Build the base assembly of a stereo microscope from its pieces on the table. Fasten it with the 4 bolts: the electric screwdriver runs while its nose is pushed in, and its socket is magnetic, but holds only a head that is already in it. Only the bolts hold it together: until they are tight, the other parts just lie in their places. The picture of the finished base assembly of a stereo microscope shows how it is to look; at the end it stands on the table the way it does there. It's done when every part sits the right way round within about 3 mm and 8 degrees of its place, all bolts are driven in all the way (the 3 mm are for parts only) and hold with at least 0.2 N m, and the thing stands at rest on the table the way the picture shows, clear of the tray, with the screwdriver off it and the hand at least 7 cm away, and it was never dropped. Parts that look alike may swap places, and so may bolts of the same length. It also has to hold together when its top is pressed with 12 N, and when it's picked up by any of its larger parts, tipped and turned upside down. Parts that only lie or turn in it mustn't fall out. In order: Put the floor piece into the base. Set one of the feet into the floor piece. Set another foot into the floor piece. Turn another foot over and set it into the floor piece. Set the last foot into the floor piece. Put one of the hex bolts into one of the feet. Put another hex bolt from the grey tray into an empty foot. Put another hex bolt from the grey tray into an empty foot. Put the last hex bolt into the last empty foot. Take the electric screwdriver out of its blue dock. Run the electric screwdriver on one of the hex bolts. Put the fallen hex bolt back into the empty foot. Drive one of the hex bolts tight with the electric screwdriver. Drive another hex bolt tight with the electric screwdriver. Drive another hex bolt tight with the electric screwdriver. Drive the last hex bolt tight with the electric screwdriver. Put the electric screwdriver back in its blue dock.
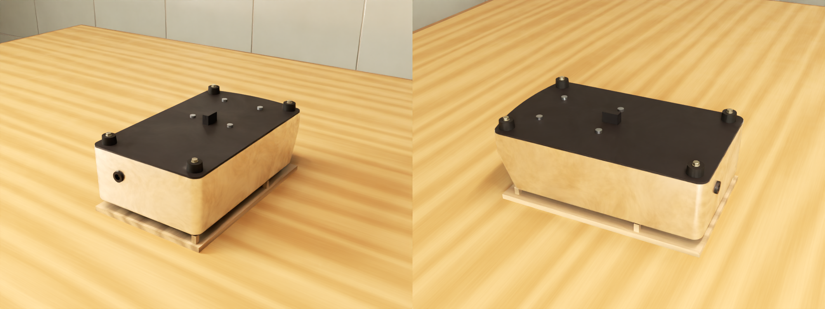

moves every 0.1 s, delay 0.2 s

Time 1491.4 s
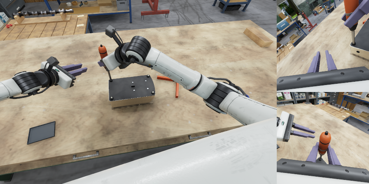C555 R458595363439561551565501576032e565581304 L428611370529551581581532451022e380546253 E484555

hold
hold
hold
hold
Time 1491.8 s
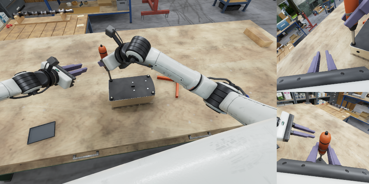C555 R458595363439561551565501576032e565581304 L428611370529551581581532451022e380546253 E484555

hold
hold
hold
hold
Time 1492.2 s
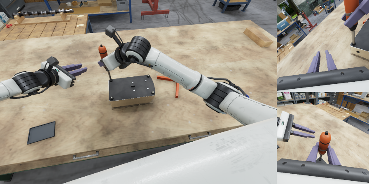C555 R458595363439561551565501576032e565581304 L428611370529551581581532451022e380546253 E484555

hold
hold
hold
hold
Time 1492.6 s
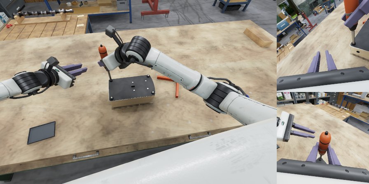C555 R458595363439561551565501576032e565581304 L428611370529551581581532451022e380546253 E484555

hold
hold
hold
hold
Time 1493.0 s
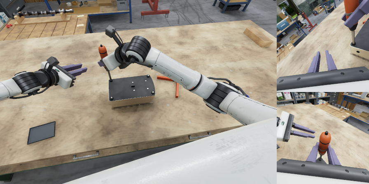C555 R458595363439561551565501576032e565581304 L428611370529551581581532451022e380546253 E484555

hold
hold
hold
hold
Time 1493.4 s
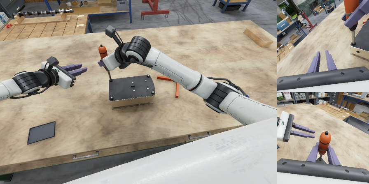C555 R458595363439561551565501576032e565581304 L428611370529551581581532451022e380546253 E484555

hold
hold
hold
R500506500
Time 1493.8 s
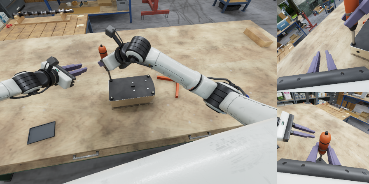C555 R458595363439561551565501576032e565581304 L428611370529551581581532451022e380546253 E484555

R500502500
R500498500
R500494500
R500489500
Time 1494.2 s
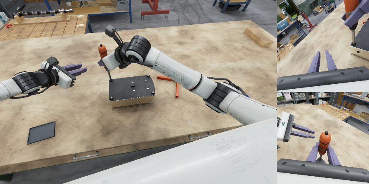C555 R458595363439561551565500576032e565581304 L428611370529551581581532451022e380546253 E484555

R500481500
R499475499
R493480495
R487480491501501500500
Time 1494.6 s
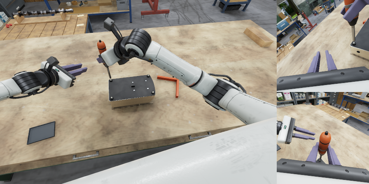C555 R458589363440561551565501576032e564579306 L428611370529551581581532450022e380546253 E484555

R479478484501502500500
R472478478501502500500
R469479476500503500500
R472481474500503500500e470487504
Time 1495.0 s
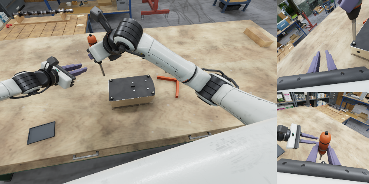C555 R451581358441561552566500575032e558576308 L428611370529551581581532451022e380546253 E484555

R487489470501503501500e489486507
R505500467501504501500e506491507
R522512474500504501500
R532520482500502500500
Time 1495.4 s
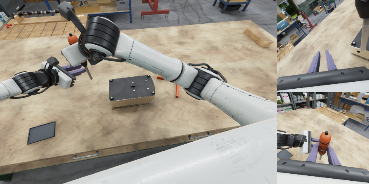C555 R443575345443560556570499571032e547571310 L428612370529551581581532450022e380546253 E484555

R535523487500502500500
R533521490500502500500
R526519492
R519516494500501499500e521504495
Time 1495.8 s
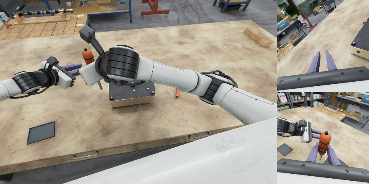C555 R459588333445559559573500568032e561581304 L431617366529551581581532450022e383552249 E484555

R512512497e513498499
R506508498499501500500e508495502
R502505500
R500502500500500500500e502496502
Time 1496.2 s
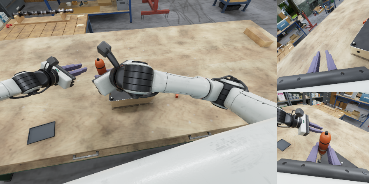C555 R463589335446560560574499567032e568578306 L428611370529551581581532450022e380546253 E484555

hold
hold
hold
hold
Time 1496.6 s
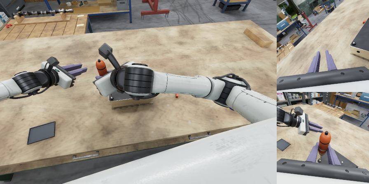C555 R463590335446560560574500567032e569576307 L428612370529551581581532450022e380546253 E484555

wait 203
R501501499
R501503499e502497502
R501504499e503494504
R501503500e503493504
R500504500e503493504
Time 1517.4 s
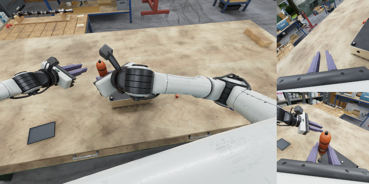C555 R463591335446560560574500567032e569576307 L428612370529551581581532450022e380546253 E484555

R500504500e503493504
R501503500
R500501500
R500501500e500496502
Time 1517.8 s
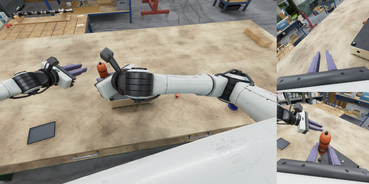C555 R463593335447560560574500567032e571573309 L428611370529551581581532450022e380546253 E484555

R500501500
R500501500
Re500496502
R500502499
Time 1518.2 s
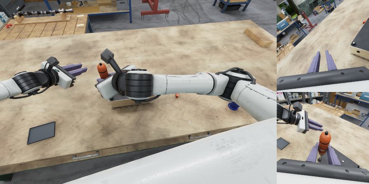C555 R463594335446560560574500567032e571572309 L428612370529551581581532450022e380546253 E484555

R500499500e500502499
hold
hold
hold
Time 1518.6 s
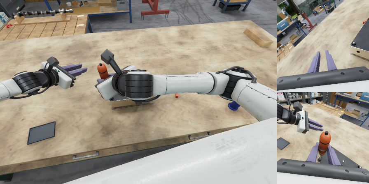C555 R463594335446560560574500567032e571572310 L428612370529551581581532451022e380547253 E484555

hold
hold
hold
hold
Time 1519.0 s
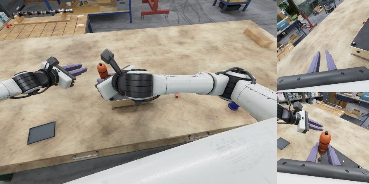C555 R463594335446560560574500567032e571572309 L428612370529551581581532450022e380546253 E484555

hold
hold
hold
hold
